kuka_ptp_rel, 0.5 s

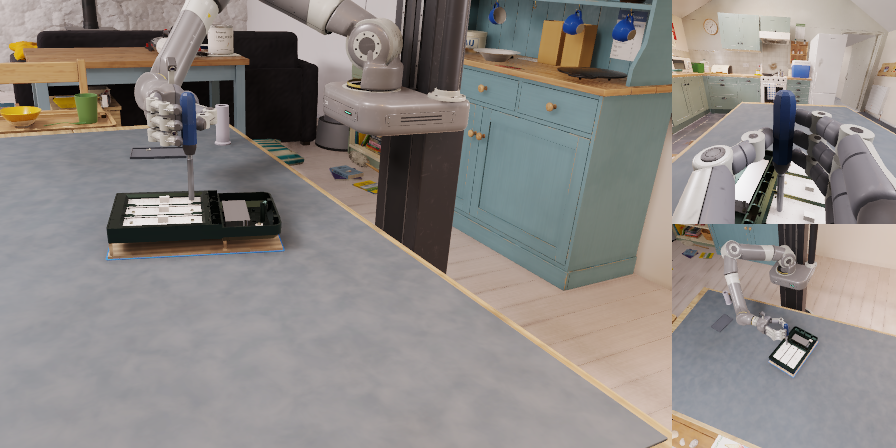R joints 44 62 46 106 32 74 -73, 568 207 206, -2 100 -3, 100 2 -1, 21, tips 0 -24 176, 30 20 178, 0 20 178, -30 20 177. Torso joints 704. Base. Camera 809 1403 490, -40 -84 -37, -91 41 5

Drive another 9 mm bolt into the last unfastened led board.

PTP_REL {A1 -0.08, A2 0.20, A3 -0.08, A4 -0.09, A5 -0.03, A6 -0.07, A7 -0.07}
GRIP(5.8)
SET_thumb({thumb_x 0.0, thumb_y -1.7, thumb_z 1.7})
